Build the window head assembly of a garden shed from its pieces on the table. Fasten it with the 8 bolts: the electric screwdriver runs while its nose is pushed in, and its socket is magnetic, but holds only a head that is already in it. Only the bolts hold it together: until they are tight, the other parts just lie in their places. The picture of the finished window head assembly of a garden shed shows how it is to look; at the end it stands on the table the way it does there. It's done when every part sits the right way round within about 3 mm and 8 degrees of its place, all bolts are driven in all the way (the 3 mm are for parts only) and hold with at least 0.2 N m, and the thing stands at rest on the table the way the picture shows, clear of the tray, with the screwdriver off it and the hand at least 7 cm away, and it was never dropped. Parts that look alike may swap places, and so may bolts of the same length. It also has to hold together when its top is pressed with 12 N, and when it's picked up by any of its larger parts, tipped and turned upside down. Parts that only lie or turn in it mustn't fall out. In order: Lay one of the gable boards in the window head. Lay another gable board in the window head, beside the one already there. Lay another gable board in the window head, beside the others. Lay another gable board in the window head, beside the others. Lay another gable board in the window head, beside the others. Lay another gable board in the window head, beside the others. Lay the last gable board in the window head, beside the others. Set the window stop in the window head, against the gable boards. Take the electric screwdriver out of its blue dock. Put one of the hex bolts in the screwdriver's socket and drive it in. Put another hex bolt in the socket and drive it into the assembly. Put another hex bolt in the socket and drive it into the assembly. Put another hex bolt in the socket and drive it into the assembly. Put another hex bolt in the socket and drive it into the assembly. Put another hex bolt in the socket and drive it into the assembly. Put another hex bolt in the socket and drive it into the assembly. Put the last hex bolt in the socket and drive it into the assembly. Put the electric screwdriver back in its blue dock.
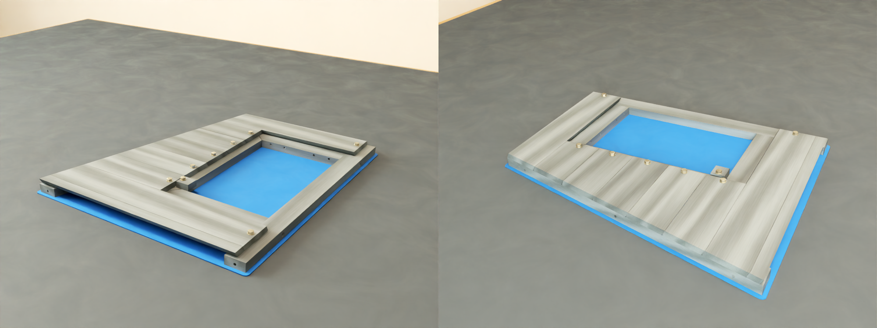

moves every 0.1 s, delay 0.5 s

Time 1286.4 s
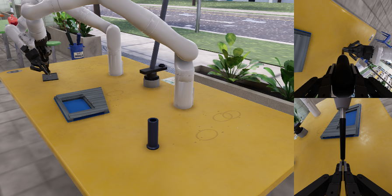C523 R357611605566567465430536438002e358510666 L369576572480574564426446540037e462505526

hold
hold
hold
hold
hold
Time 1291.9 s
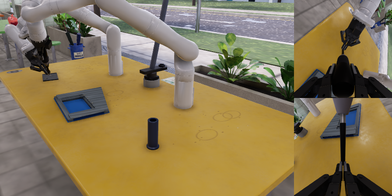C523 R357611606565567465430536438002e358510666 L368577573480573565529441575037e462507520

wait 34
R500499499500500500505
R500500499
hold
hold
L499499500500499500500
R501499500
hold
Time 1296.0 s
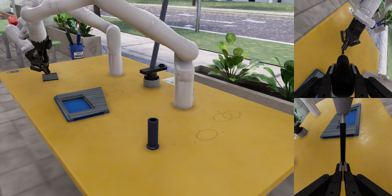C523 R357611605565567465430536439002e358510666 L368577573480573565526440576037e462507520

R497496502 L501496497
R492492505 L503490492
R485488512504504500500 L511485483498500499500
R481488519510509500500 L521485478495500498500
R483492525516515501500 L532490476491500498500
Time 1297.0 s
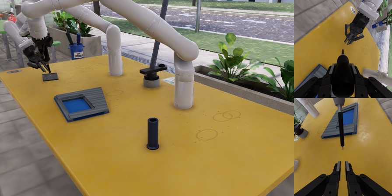C523 R351606611562571466425542449011e361505667 L375573566481577561525444579037e469498519

R495508528520527504500 L546501473486501495500
R495507528519527505500 L546501474486500495500
R495508528518529505500 L546500475486500495500
R495508527517529506500 L546500476486500496500
R494508528516530507500 L545500476487500495500
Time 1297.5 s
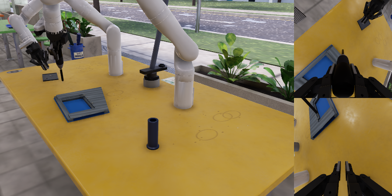C523 R348610626547584474414550507011e371493663 L399573552486590541521462590037e487480525

R495508527515530507500 L544499476488500495500
R495508528514530508500 L536502479489501496500
R495508527512530508500 L527508485491500497500
R495507527511531509500 L516513492495500498500
R496507526509530509500 L507513496498500499500
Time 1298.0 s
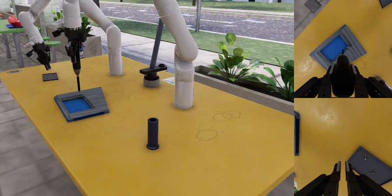C523 R346614641529594484430532564011e381484659 L423574539493598516519485597037e503469532

R495509521507525509500 L502509499
R497516518505519507500 L501504500
R499518510503512504500
R500516506502506502500
R500510501e495506493
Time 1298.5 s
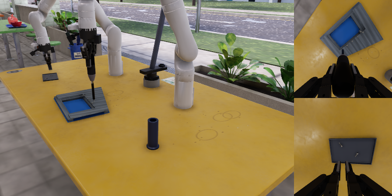C523 R343619656509599495477507597011e388480653 L438578530498600501519499598037e510466534

R501505499
hold
hold
hold
hold
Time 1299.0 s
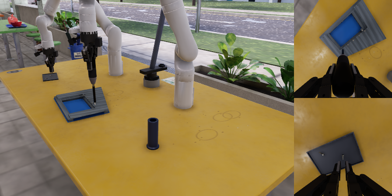C523 R342626663500600500502500600011e386482650 L438580530499600501518499598037e509466534

hold
hold
hold
hold
hold
hold
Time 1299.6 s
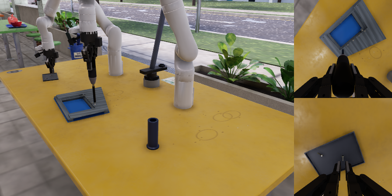C523 R342627662500600500502500600011e386482650 L438580530499600501518499598037e509466534

hold
hold
hold
hold
hold
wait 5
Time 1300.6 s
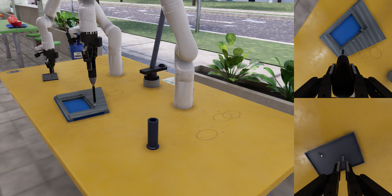C523 R342627662500600500502500600011e386482650 L438580530499600501518499598037e509466534

hold
hold
hold
hold
hold
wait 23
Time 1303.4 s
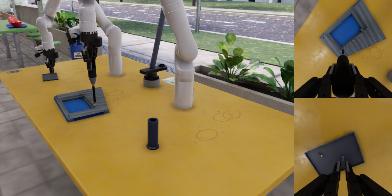C523 R342627662500600500502500600011e386482650 L438580530499600501518499598037e509466534

hold
hold
hold
hold
hold
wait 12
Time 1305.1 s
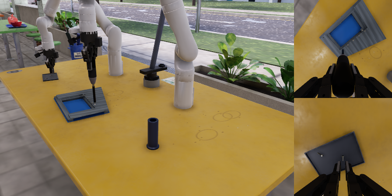C523 R342627662500600500502500600011e386482650 L438580530499600501518499598037e509466534

hold
hold
hold
hold
hold
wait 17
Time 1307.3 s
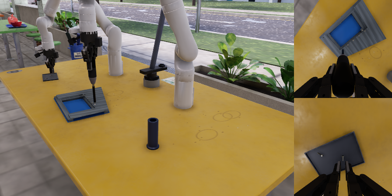C523 R342627662500600500502500600011e386482650 L438580530499600501518499598037e509466534

hold
hold
hold
hold
hold
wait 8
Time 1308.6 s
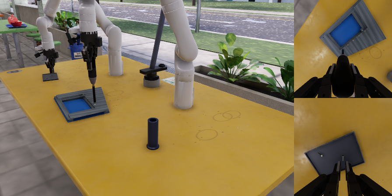C523 R342627662500600500502500600011e386482650 L438580530499600501518499598037e509466534

hold
hold
hold
hold
hold
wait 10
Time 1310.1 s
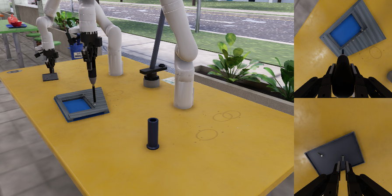C523 R342627662500600500502500600011e386482650 L438580530499600501518499598037e509466534

hold
hold
hold
hold
hold
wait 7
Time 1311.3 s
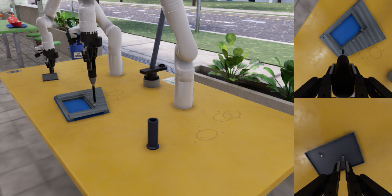C523 R342627662500600500502500600011e386482650 L438580530499600501518499598037e509466534

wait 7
R500502500
R499507500 L499500500
R500509500
R500506499 L500501500
R499503499
R500503500 L500501500
R500503500
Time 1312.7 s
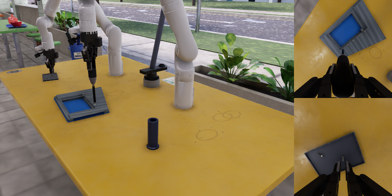C523 R342628662500600500502500600011e385483650 L438580530498600501518499598037e509466534

L501501500
R500502500
R500502500 L500500500
R500503500
R500503500 L500500500
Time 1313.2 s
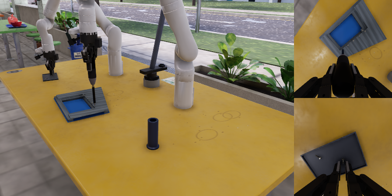C523 R342630662500600500502500600011e383485650 L438581530499600501518499598037e509467534

L500500500
L500501500
hold
hold
hold
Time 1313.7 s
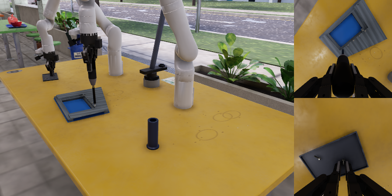C523 R342632662500600500502500600011e382485650 L438582530499600501518499598037e509467534

R500501501500500500497
L500499500
hold
hold
R500499500500500500497
L500500500
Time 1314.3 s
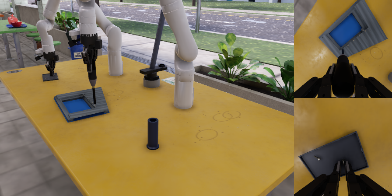C523 R342632662500600500502500600011e382485650 L438583530499600501518499598037e508467534

R499501500
hold
hold
hold
hold
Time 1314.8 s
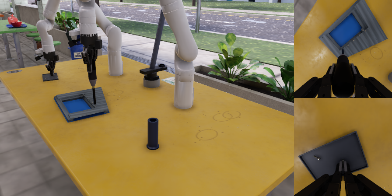C523 R342631662500600500502500600002e382485650 L438583530498600501518499598037e508467534

L500500500
hold
L500500500
L500500500
L500501500
L500501500
L500501500
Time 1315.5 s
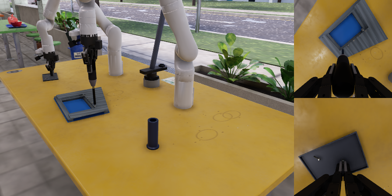C523 R342632662500600500502500600002e382485650 L438583530499600501518499598037e508467534

hold
L500500500
hold
hold
hold
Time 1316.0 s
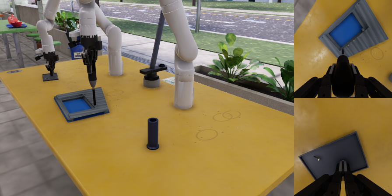C523 R342632662500600500502500600002e382485650 L438584530498600501518499598037e508467534

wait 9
L500501500
L500503500
L500504500
hold
L501504500
hold
hold
hold
hold
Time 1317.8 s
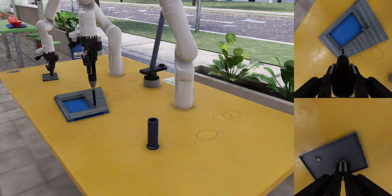C523 R342632662500600500502500600002e382485650 L438585530499600501518499598037e507467534

hold
L500504500
hold
hold
L501504500
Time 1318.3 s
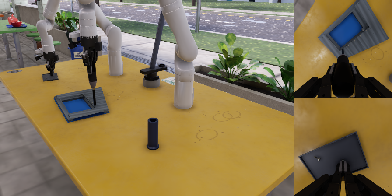C523 R342632662500600500502500600002e382485650 L438585530499600501518499598037e507467534

hold
R500498500 L500504500
R501491500 L500504500
R501483496499496499500 L500505500
R503479488497487496500
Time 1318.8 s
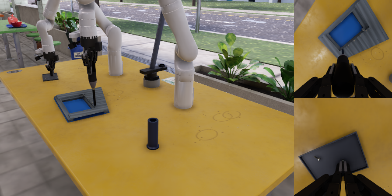C523 R342632662500600500502500600002e382485650 L438585530499600501518499598037e507467534

R505482480496479493500
R507487475494473492500
R509492472491469491500 L501505500
R509494470489468491500
R509495470488469491500
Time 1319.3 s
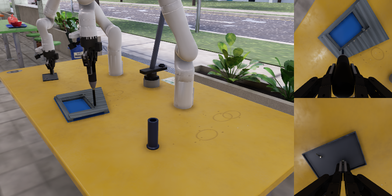C523 R342627661501600499497501600002e386482651 L438585530499600501518499598037e507467534

R508494470487470492500
R508494471486470493500
R509494471484470493500 L500505500
R509494471483471494500
R508494471482472495500
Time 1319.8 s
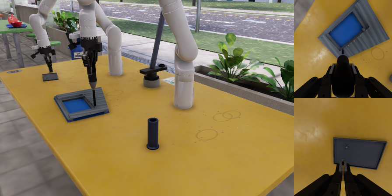C523 R346621647518598490448519583002e382484656 L438586530499600501518499598037e507467534

R508494470481472495500
R508493471480473496500
R508493470478474496500
R508493471477475497500e480523506
R508494472478476497500
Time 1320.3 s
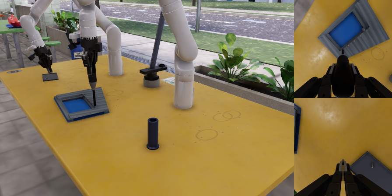C523 R350617631537590480417542536002e373491662 L438586530499600501518499598037e507467534

R507494474479479498500
R506496479481483498500 L500505500
R505497483485487499500
R504498486488491499500
R503498491492494499500
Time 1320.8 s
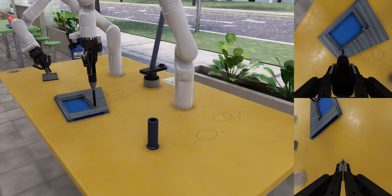C523 R355613616555578470417549474002e364501665 L438586530499600501518499598037e507467534

R501499496496497500500
R501499498498499500500
hold
hold
hold
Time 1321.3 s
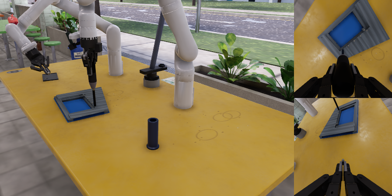C523 R357611606565568465429538441002e358510667 L438586530499600501518499598037e506467534

L501505500
hold
hold
hold
hold
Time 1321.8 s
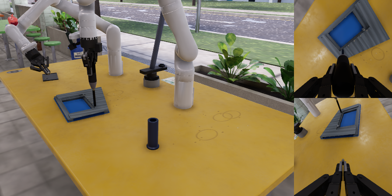C523 R357611605565567465430536439002e358510667 L438586530499600501518499598037e506467534

hold
hold
hold
hold
L500505500
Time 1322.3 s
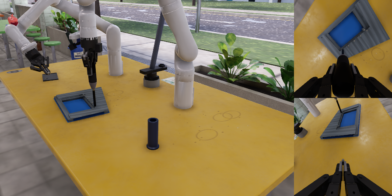C523 R357611605565567465430536439002e358510667 L438586530499600501518499598037e506467534

hold
hold
hold
hold
hold
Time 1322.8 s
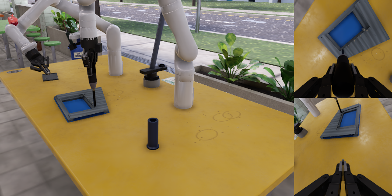C523 R357611605565567465430536439002e358510667 L438587530499600501518499598037e506467534

hold
hold
hold
hold
hold
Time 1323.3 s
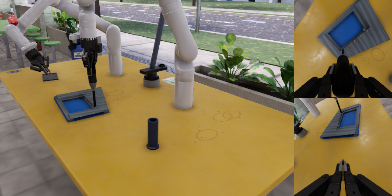C523 R357611605565567465430536439002e358510667 L438587530499600501518499598037e506468534

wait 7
L501502500
L501499500
L501497500
L500497500499499500500
L500496500499498500500
L500494499500498500500
L500493499500498500500
L499494500500498499500
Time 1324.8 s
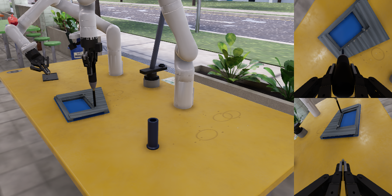C523 R357611605565567465430536439002e358510667 L438586530498600501518499598037e507467534

L500496501
L500495500500499500500
L500494500
L500492500
L500493500
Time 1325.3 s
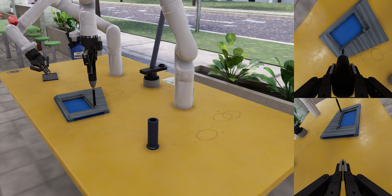C523 R357611605565567465430536439002e358510667 L438584530499600501515499599037e508467534

L499495500
hold
hold
hold
hold
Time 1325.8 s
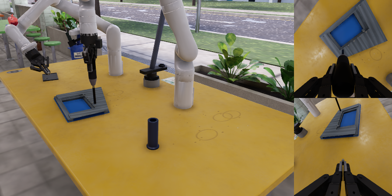C523 R357611605565567465430536439002e358510667 L438581530498600501514499599037e509466535

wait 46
L500498500
L499492500
L497485501501499500500
L486483507504494501500
L474486513508488501500
L463491518511483501500
L457494520513481502500
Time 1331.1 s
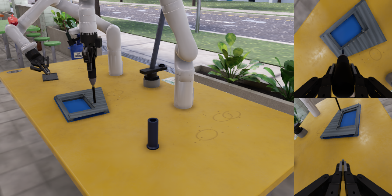C523 R357611605565567465430536439002e358510667 L438580530499600501514499599037e509466535

L454495522514480501500
L454494523515480500500
L455495523516480500500
L455495523516480499500
L454495523516480498500
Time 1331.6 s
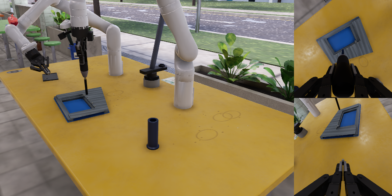C523 R357611605565567465430536439002e358510667 L423574538495599515491484598037e501470533

L454494524516481496500
L454495524517482495500
L454494524517483495500
L457495523516483495500
L460496521515485495500
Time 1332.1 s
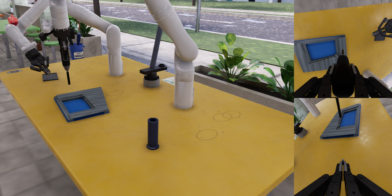C523 R357611605565567465430536439002e358510667 L399571550488591539456460580037e484481528

L468501521512489496500
L478507520508493497500
L487509517
L494509511502499500500
L498505505
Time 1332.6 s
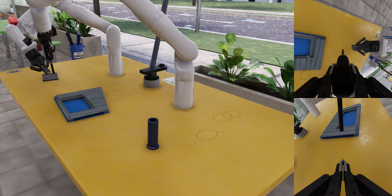C523 R357611605565567465430536439002e358510667 L376569562482579559430447549037e467498525

hold
hold
hold
L500499500
hold
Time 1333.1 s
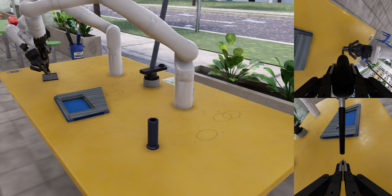C523 R357611605565567465430536439002e358510667 L369574570480574564426446540037e462504526

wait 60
L500500500
L499502501
L498504502
L499504503
R500499500 L499502503
L499500503
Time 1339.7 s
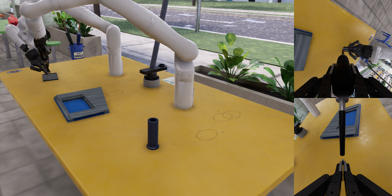C523 R357611605565567465430536439002e358510667 L369574570480574564426446540037e462504526

L499500502
L499501501
L500502501
L500501502
L500500502
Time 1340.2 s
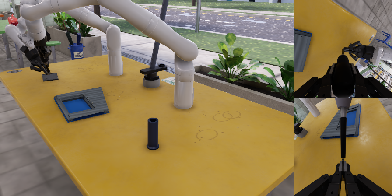C523 R357611605565567465430536439002e358510667 L368576571480574564426446540037e461505527

hold
hold
hold
L500500501
hold
